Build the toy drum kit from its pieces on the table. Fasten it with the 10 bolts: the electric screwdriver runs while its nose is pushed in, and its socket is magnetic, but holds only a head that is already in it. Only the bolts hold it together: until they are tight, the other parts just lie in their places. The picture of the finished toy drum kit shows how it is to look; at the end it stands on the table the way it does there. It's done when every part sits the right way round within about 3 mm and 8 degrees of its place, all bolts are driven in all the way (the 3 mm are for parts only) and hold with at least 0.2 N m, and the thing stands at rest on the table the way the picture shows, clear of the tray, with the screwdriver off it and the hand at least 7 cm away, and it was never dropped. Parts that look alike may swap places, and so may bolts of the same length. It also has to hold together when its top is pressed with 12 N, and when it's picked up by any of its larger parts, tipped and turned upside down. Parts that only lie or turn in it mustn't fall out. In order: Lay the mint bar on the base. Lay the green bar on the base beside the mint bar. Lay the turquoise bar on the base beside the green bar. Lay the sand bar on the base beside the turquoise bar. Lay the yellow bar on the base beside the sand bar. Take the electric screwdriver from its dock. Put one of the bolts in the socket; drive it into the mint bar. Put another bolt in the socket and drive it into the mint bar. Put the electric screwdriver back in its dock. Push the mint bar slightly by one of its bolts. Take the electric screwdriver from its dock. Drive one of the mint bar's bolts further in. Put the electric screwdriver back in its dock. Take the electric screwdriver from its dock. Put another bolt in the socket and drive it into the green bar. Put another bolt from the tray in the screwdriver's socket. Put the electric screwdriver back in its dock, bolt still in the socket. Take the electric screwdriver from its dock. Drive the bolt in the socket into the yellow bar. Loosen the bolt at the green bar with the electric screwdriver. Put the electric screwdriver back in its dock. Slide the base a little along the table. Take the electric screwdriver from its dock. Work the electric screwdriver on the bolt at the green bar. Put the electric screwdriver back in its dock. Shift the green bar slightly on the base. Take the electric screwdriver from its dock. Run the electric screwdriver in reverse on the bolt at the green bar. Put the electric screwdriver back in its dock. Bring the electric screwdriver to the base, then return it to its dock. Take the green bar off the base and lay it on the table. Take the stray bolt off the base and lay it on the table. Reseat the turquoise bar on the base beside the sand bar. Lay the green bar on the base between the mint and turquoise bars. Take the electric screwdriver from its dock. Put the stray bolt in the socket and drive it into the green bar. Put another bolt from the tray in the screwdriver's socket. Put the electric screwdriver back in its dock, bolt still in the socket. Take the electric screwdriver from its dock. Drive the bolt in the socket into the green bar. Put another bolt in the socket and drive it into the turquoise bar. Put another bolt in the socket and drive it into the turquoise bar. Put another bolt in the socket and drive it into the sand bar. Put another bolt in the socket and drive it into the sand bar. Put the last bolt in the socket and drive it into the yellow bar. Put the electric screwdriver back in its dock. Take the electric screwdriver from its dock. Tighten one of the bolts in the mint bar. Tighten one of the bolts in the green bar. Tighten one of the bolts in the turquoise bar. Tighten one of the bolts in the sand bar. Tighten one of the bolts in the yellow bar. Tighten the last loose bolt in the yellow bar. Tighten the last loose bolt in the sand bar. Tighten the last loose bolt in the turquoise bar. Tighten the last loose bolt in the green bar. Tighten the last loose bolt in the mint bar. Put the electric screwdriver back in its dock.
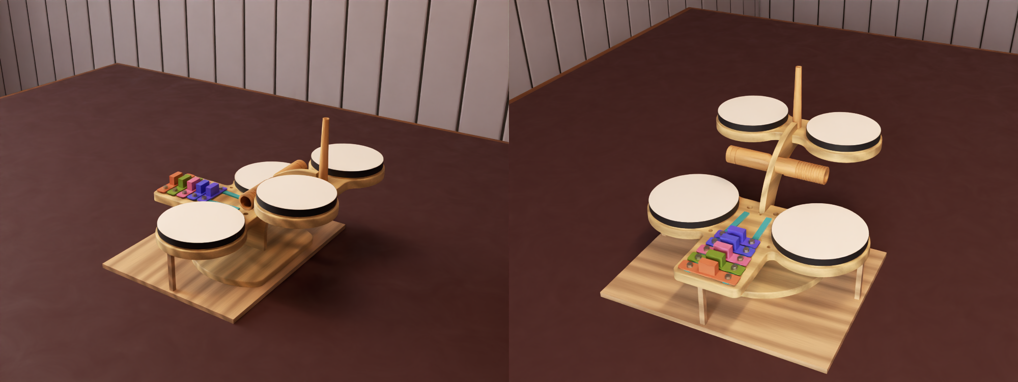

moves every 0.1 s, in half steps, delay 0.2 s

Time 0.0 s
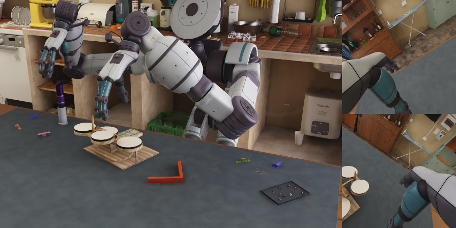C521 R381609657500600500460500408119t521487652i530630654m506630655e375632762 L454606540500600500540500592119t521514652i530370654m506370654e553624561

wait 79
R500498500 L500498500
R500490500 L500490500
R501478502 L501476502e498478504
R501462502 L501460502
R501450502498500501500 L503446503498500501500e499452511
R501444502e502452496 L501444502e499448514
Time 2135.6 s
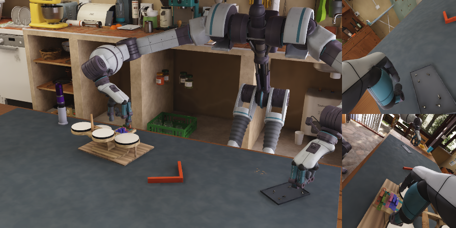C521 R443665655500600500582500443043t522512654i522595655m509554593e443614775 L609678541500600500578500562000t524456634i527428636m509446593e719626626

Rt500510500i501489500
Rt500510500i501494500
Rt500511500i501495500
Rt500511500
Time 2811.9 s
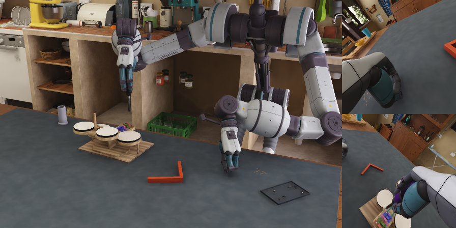C521 R454626656502600502489502401025t523535653i533580655m509581654e449628778 L553694594497600497478503598000t524450633i528434635m509445584e662664629

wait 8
L499498498499502498500
L497496499501504497500
L494492499500508496500
L493490500500510493500
L492488498499512491500
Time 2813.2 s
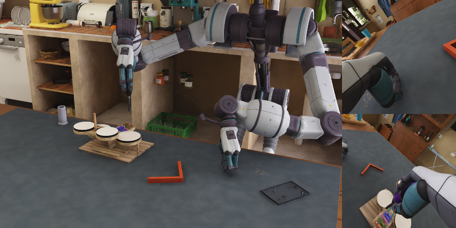C521 R454626656502600502489502401025t523535653i533580655m509581654e449628778 L553693594499600497480503598000t524450633i528434635m509445584e661663628

L489486497498514489500
L487482498500516488500
L485480498499520487500
L483478496498522485500
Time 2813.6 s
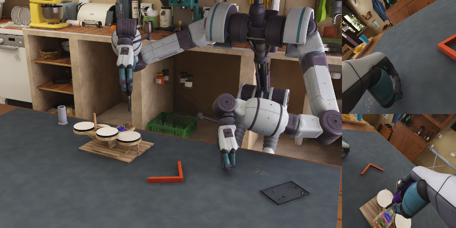C521 R454626656502600502489502401025t523535653i533580655m509581654e449628778 L551690593505600496490505599000t524450633i528434635m509445584e659660625

L483474496497524483500
L482472497496528482500e481462469
L480472498495530480500
L478472499495530480500
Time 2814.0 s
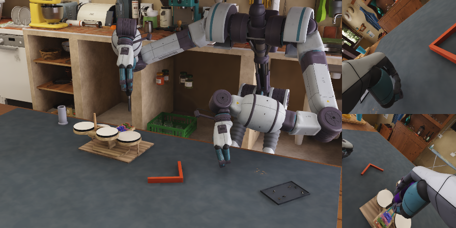C521 R454626656502600502489502401025t523535653i533580655m509581654e449628778 L548685593518598491510507599000t524450633i528434635m509445584e655653620

L479474501495530480500
L478474499492530479500
L479476501490530480500
L479474501488530481500
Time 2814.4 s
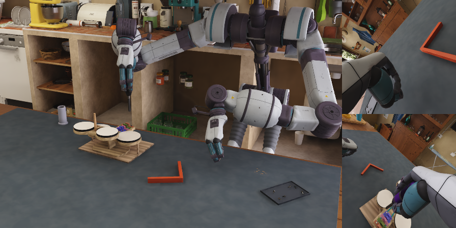C521 R454626656502600502489502401025t523535653i533580655m509581654e449629778 L544680592528594483530509595000t524450633i528434635m509445584e650646614

L481472500489530483500e490460476
L481472500488530484500
L481474500486530485500
L481478500485532483500
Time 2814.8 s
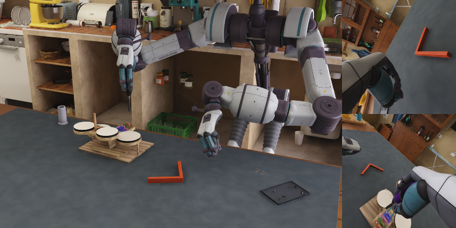C521 R454626656502600502489502401025t523535653i533580655m509581654e449629778 L540674591535588468551511585000t524450633i528434635m509445584e647638610

L481478500483532484500
L482480502483530487500
R502498499 L484484501484528489500e506468487
R506496494 L484488501485528491500
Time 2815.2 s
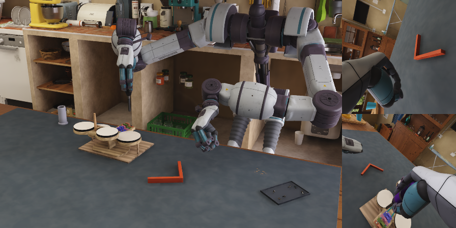C521 R454626656502600502489502401025t523535653i533580655m509581654e449629778 L536669591536579450570513570000t524450633i528434635m509445584e647632607

R520492478 L486490500483530492500
R537490461501500502500 L487494501480530491500
R556486442499500503500 L487490498479530492500
R567484430 L487494498480532494500e521476489
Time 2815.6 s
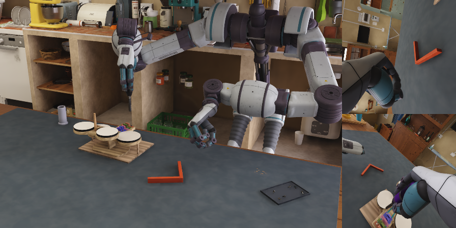C521 R456626653502600502489502401025t523535653i533580655m509581654e449629772 L533666590529568433584515552000t524450633i528434635m509445584e649627605

R572484427 L486496500479532497500
R572484430498500501500 L487498498479532497500
R570486426 L487500498480532498500
R574486421498500501500 L487500498479532501500e532484494
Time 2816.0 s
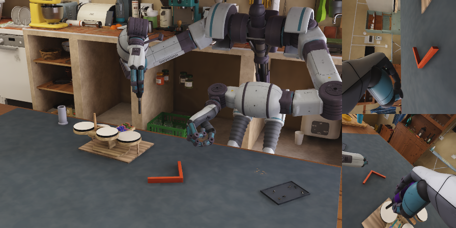C521 R470623639501600502489502401025t523535653i533580655m509581654e450633752 L529664589515556418594517529000t524450633i528434635m509445584e653623603

R579484418t501524492m499488495 L488502496478530502500
R582482421498500504500 L490502495478530502500
R579482423 L490504495479532504500t501498500
R576482425i498489497m500487495 L490502495479532504500e536488501
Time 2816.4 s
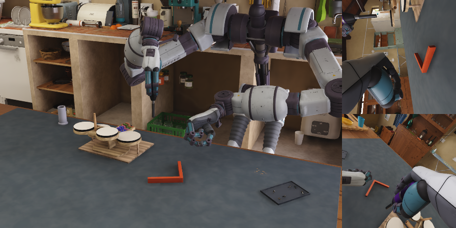C521 R486620622500600502489502401025t523535653i533580655m509581654e455634729 L525664589497542409598519505000t524450633i528434635m509445584e660620602

R576482425t501524492 L490504495482528504500
R577486424498500501500 L490502495484526505500
R574496426497500502500 L491506496486524504500t500499499
R568500432 L492504495486520504500
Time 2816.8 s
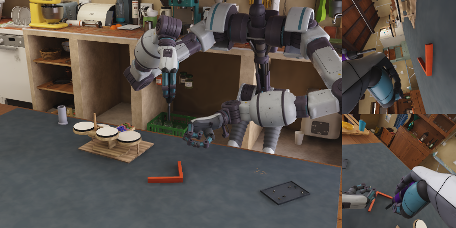C521 R502617606499600501489501401025t523535653i533580655m509581654e464632709 L522664587477528407596520482000t524449633i528433635m509445584e666619602

R556512446 L493502497489518505500
R543526459 L493502500490516504500
R529534470 L493500500492512503500i500502500e509496499
R518536479498500501500 L494502499494510501500
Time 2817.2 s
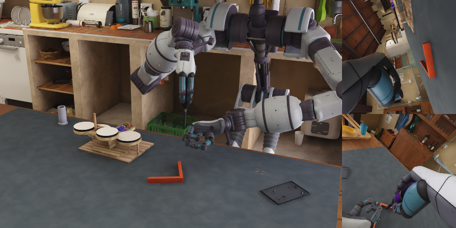C521 R516620592498600500489500401025t523535653i533580655m510581654e472633697 L520664587462517409592520466000t524450633i528434635m509445584e670620603

R509528488t501523493 L496500498495508503500
R506518491
R505506497i498490497 L500498500498502501500
hold
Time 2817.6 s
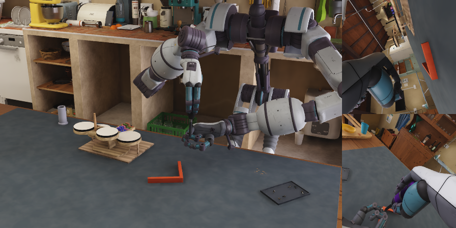C521 R518626588497600500489500401025t523535653i533580655m510581654e474636696 L518664587457514411590520460000t524450633i528434635m509445584e671620603

hold
hold
R500498500
hold
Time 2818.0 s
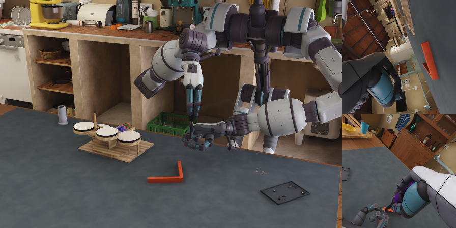C521 R519627588497600500489499401025t523535653i533580655m510581654e474636696 L518664587457513411589520460000t524450633i528434635m509445584e671620603

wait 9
Rt500523493
hold
hold
hold
hold
hold
R500498500
R502506499
R505514497
R507524496
R507528496
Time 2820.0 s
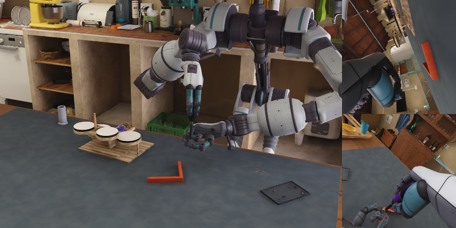C521 R519628588497600500489499401025t523535653i533580655m510581654e474637696 L518664587457513411589520460000t524450633i528434635m509445584e671620603

R506524499
R504512500
R502506499
R502508499
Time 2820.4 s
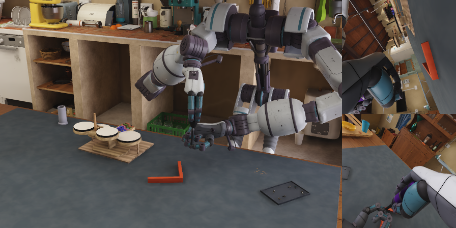C521 R520633587497600500489499401025t523535653i533580655m510581654e475639697 L518664587457513411589520460000t524450633i528434635m509445584e671620603

hold
hold
hold
hold
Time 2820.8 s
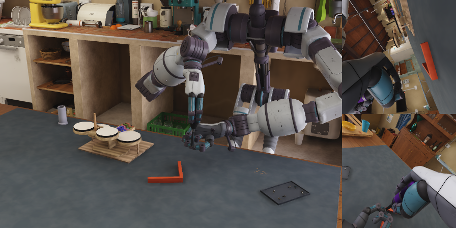C521 R520634587497600500489499401025t523535653i533580655m510581654e476640697 L518664587457513411589520460000t525451633i528434635m509445584e671620603

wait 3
Lt499498499
hold
Lt499497498i501502498
Lt499496498i501503498m500499498
Lm500500497
Lm500500496
Lm500499497
Lm500499498
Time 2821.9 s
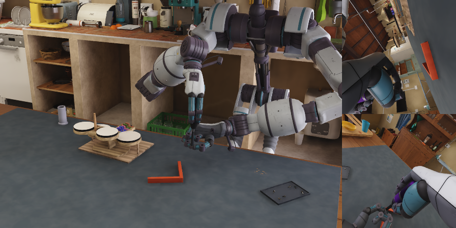C521 R520634587497600500489499401025t523535653i533580655m510581654e475640697 L518664587457513411589520460000t525450633i528434635m509445581e671620603

hold
Lm500500499
Ri499490497
R498494501
R498486501
R502486503
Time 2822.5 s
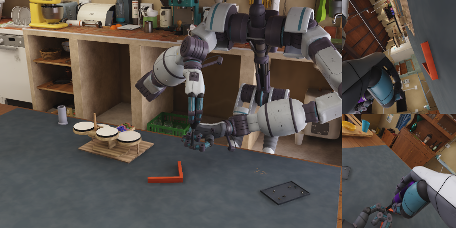C521 R520633587497600500489499401025t523535653i534579655m510581654e475639697 L518664587457513411589520460000t525450633i528434635m509444579e671620603

R504490507 Lt499497499i500502499m500500501
R503496505 Lm500500502
R501500502
R502504499 Lt501498499m500501502
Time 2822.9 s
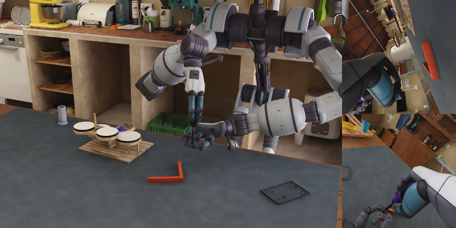C521 R521632588497600500489499401025t523535653i534579655m510581654e475639697 L518664587457513411589520460000t523450633i528434635m509444579e671620603

R502504499
R501506497
R499506498 L500498500
R500508500
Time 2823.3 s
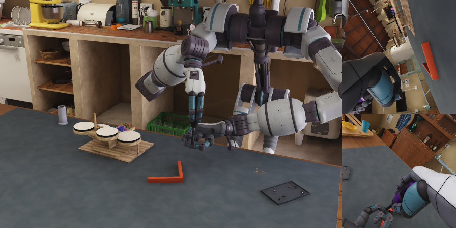C521 R521633588497600500489499401025t523535653i534579655m510581654e476640697 L518664587457513411589520460000t523450633i528434635m509445582e671620603

R500510500 L500496500499500498500
R500510500t501523493 L500496500497500495500
R500510500 L502496499496500490500
L503496501494500487500
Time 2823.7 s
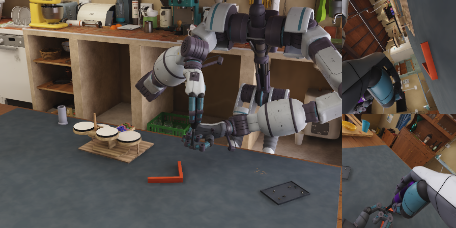C521 R521634587497600500489499401025t523535653i534579655m510581654e476640698 L518664587457513411590519460000t525450633i528434635m509445582e671620603

L503496501492500484500t498497498i500503498
L500494500492500479500t499497498e484458486
Rt501524493 L500496500493500481500t499497499
L500496500501500497500
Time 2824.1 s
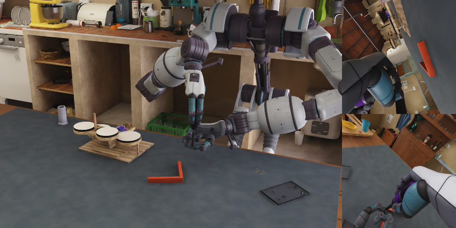C521 R521635587497600500489499401025t523535653i534579654m510581654e476640698 L519664586458513410591506459000t526450633i528433636m509445582e669614601

L501498502510500515500e511524507
L502496499511500526500
L502498499512500528500
L500498500511500526500
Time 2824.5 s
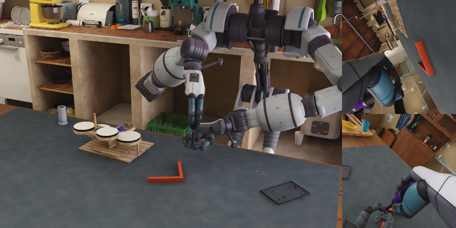C521 R521635587497600500489499401025t523535653i534579654m510581654e476641698 L519664587458514410591510459000t526449633i528433636m509445582e670617602

R499502503 L499498503508500521500
R499498503 L499498503503500508500e502508503
R501494502t501523493 L501496502497500495500
R501492502 L500496500494500490500
